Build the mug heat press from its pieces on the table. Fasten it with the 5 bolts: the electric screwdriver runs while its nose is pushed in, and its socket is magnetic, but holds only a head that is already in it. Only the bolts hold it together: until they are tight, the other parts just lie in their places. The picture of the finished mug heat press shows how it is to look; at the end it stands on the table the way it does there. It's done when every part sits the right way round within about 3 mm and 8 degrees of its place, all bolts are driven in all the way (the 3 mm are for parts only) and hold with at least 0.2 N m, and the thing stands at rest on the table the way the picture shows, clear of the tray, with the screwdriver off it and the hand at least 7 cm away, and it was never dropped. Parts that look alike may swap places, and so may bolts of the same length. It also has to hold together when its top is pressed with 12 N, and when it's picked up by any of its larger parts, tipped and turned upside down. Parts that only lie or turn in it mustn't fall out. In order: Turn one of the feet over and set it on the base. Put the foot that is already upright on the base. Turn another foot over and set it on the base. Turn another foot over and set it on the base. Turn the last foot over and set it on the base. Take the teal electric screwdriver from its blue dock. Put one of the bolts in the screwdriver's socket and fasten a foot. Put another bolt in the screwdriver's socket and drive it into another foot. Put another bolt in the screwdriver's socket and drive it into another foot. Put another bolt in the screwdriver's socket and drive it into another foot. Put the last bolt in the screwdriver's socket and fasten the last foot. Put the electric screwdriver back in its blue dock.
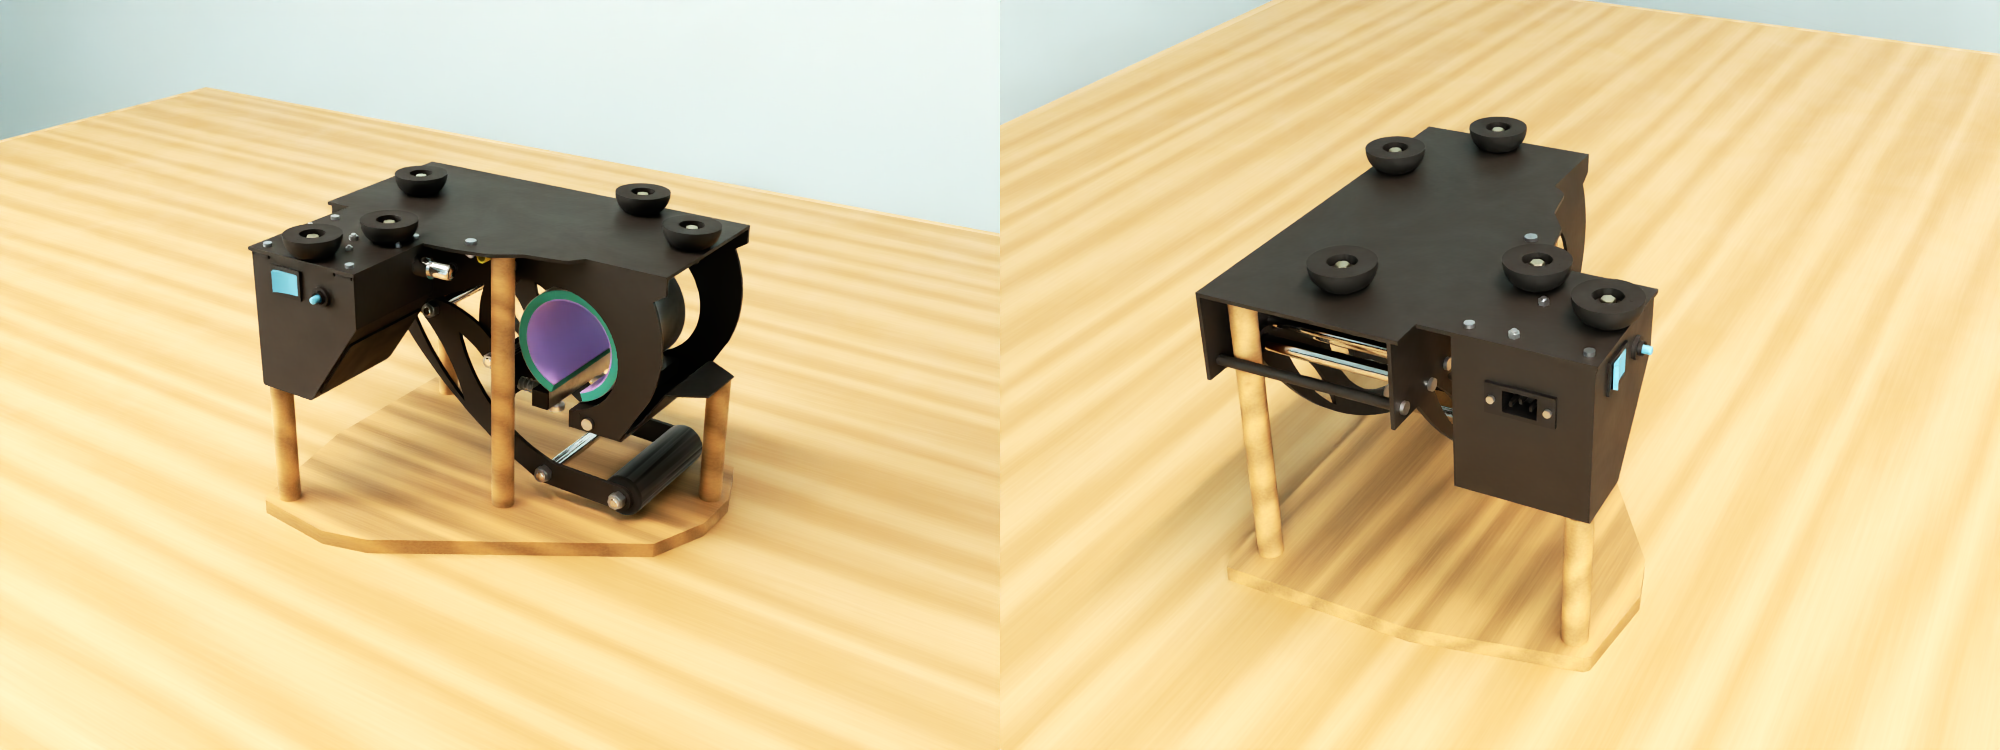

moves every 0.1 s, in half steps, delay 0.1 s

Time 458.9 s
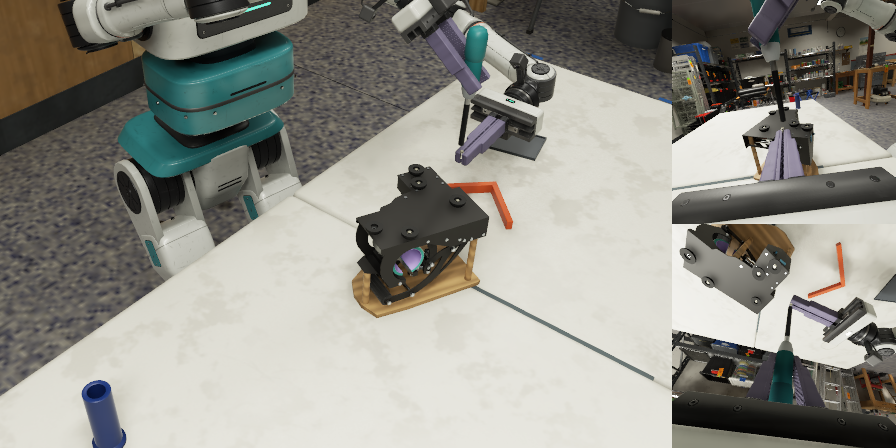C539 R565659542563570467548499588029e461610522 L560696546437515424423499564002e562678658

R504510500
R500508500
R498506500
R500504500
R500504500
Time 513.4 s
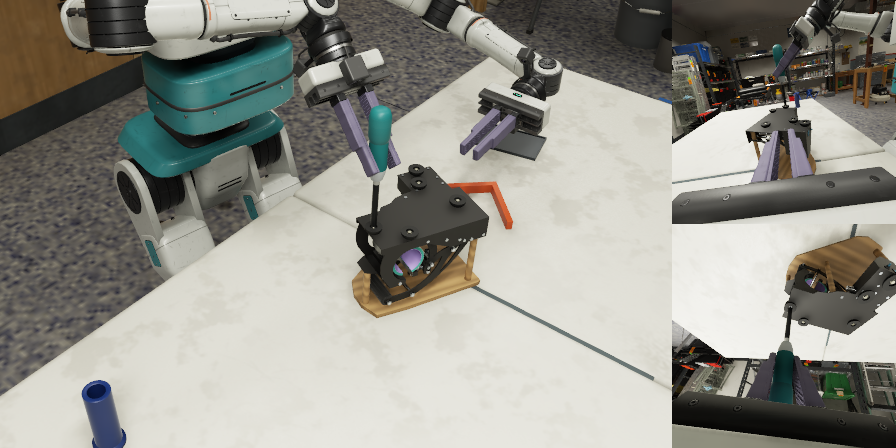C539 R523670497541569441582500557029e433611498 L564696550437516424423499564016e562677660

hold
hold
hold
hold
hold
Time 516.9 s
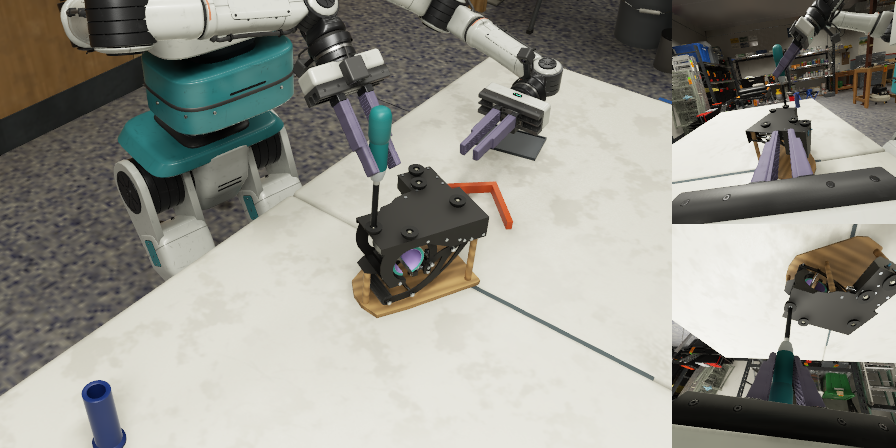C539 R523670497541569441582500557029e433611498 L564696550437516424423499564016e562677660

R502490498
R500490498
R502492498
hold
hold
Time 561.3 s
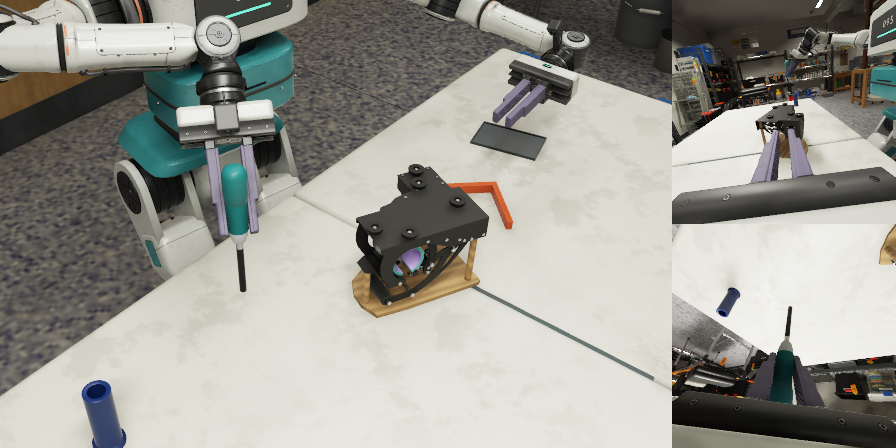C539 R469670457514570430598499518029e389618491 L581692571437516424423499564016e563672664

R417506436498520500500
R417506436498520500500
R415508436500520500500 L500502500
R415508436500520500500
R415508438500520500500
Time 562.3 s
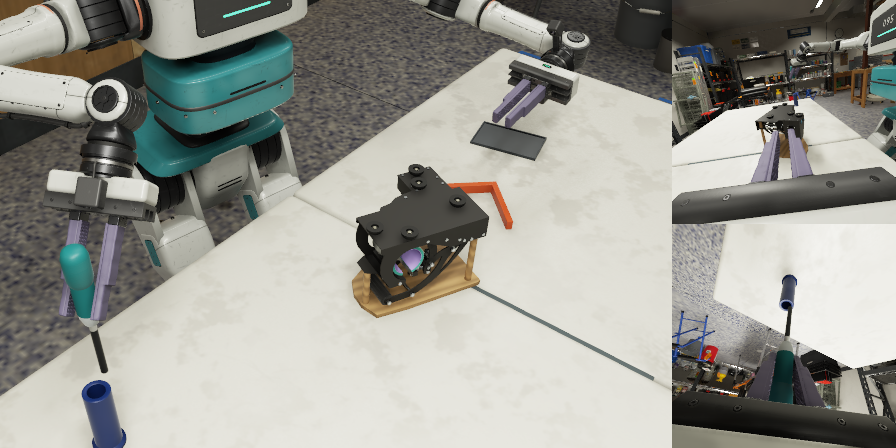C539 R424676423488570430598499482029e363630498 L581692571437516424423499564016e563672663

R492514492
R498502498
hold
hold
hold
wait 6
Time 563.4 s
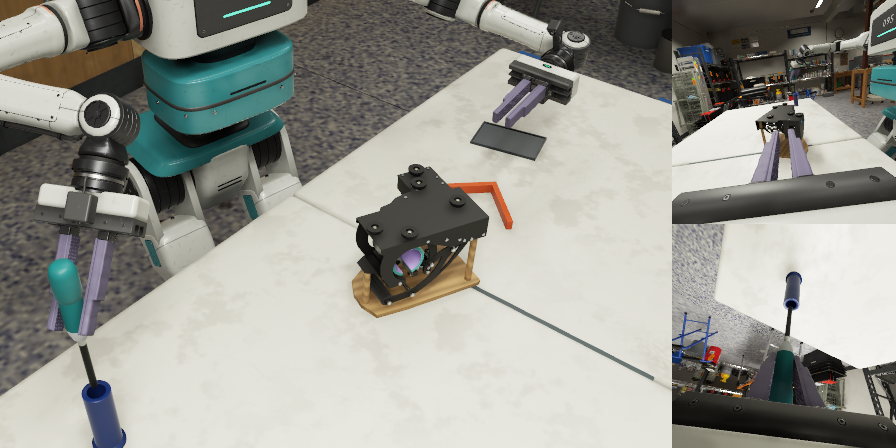C539 R422679421487570430598499480029e362631498 L581692571437516424423499564016e563672663

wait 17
R500510502
R502524502e502498500
R502538500
R504548498
R502560500
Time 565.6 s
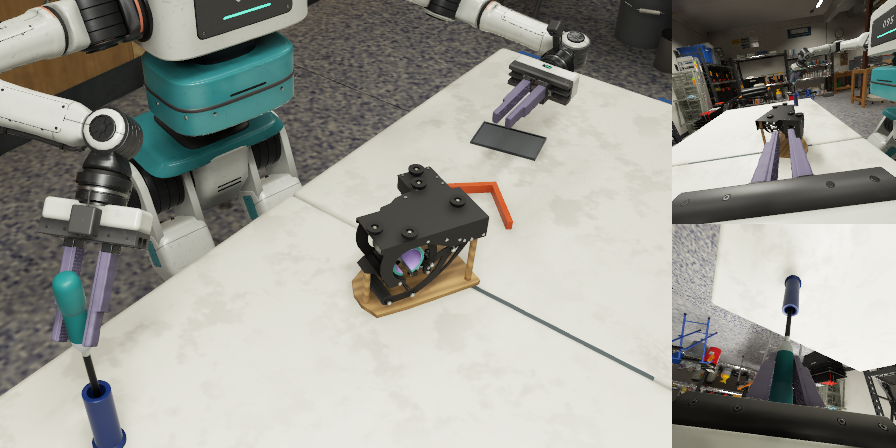C539 R422686421487570430598499480029e363632498 L581692571437516424423499564016e563672664

R500566502
R500564502
R500560502
R500546500
R500532500
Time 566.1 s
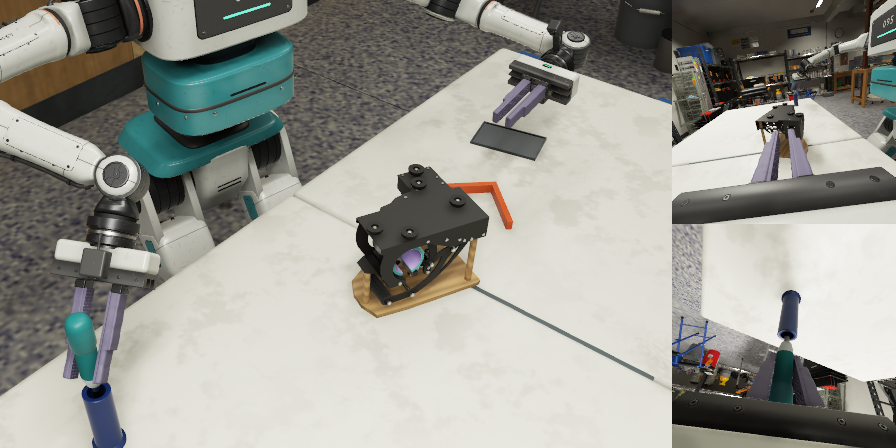C539 R422703421487570430598499480029e365635496 L581692571437516424423499564016e563672664

R500520502
R500516502
R500512502
hold
hold
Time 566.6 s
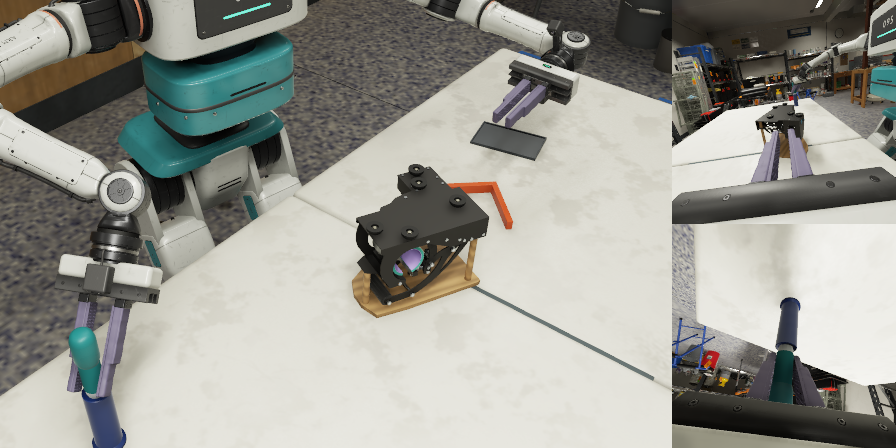C539 R422708421487570430598499480029e366637495 L581692571437516424423499564016e563672664

hold
hold
hold
R500500500500500500527
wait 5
R500498502
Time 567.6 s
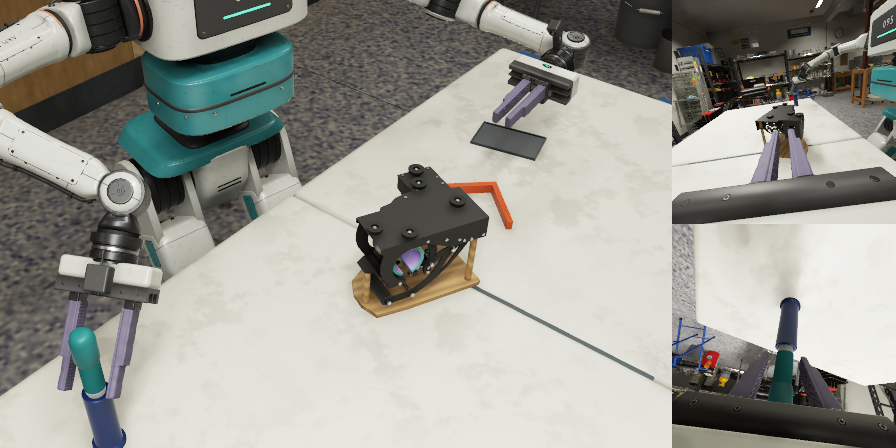C539 R422708421487570430598498480056e366637495 L581692571437516424423499564016e563672664

R500490510
R503480520
R505466532e490488506
R508452542
R508442540
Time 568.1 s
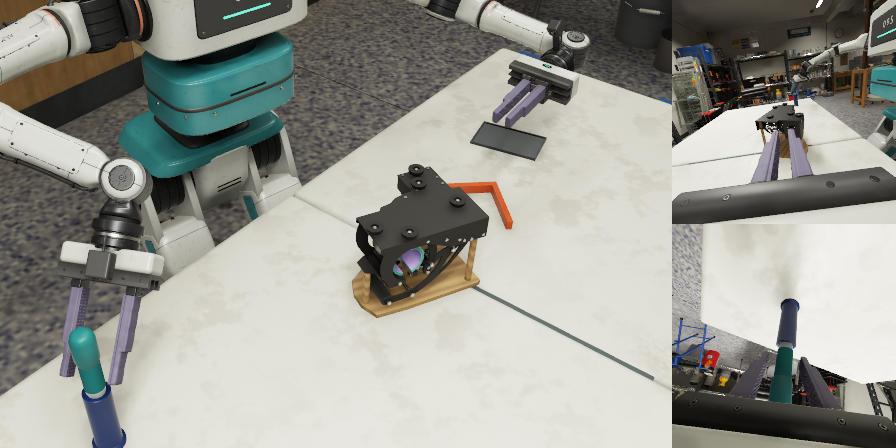C539 R423704426487570429598498480056e365636497 L581692571437516424423499564016e563672664

R506438534
R505448526
R505462518
R502482510
hold
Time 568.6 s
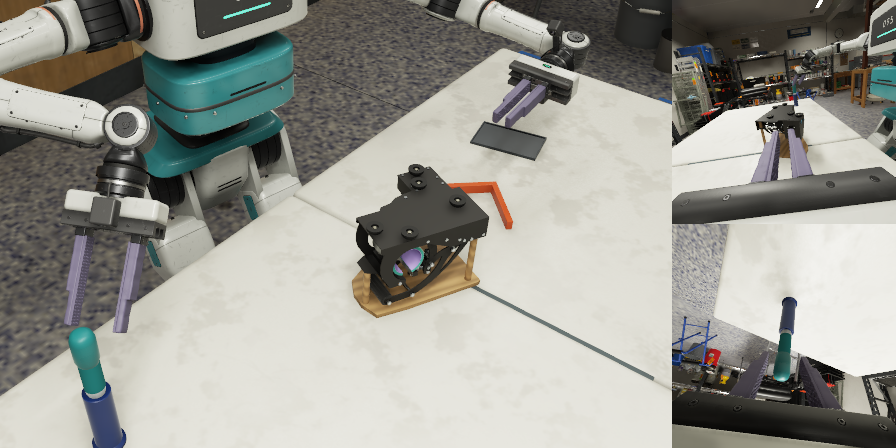C539 R425690434487570429598498480056e362633498 L581692571437516424423499564016e563672664

R500500500
hold
hold
hold
hold
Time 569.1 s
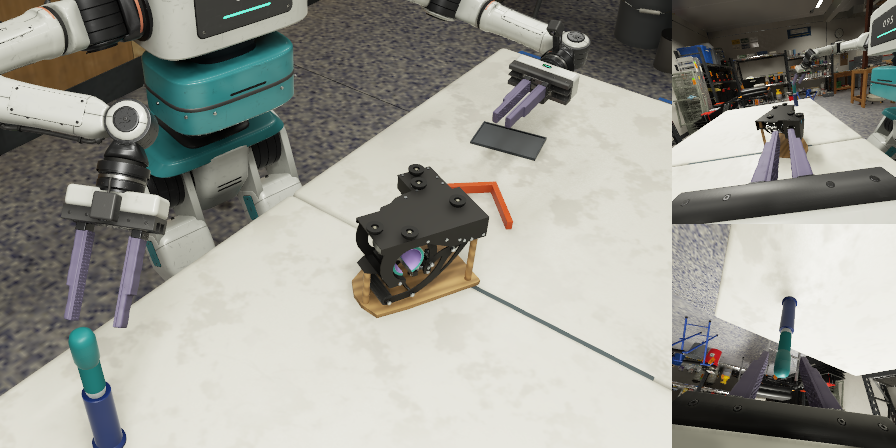C539 R425689435487570430598499480056e362633498 L581692571437516424423499564016e563672664

hold
hold
hold
hold
hold
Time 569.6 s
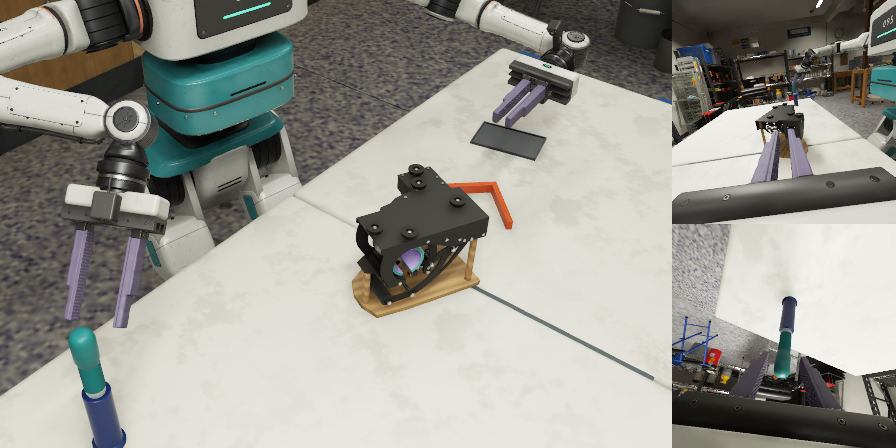C539 R425689434487570430598499480056e362633498 L581692571437516424423499564016e563672664

done
